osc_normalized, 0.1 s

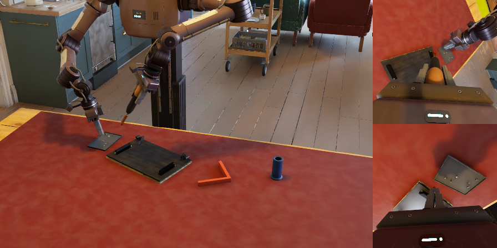R 421 -124 89, 1 29 -96, -90 -42 -14, 2. L 456 73 295, 0 -50 -87, -67 -65 37, 34. Base. Camera 1922 746 1007, -85 -27 -46, -30 95 -1

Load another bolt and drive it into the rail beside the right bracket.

[0.016, 0.024, 0.022, 0.043, -0.082, 0.238, 1.00, 0.000, 0.000, 0.000, 0.000, 0.000, 0.000, 1.00, 0.000, 0.000, 0.000]
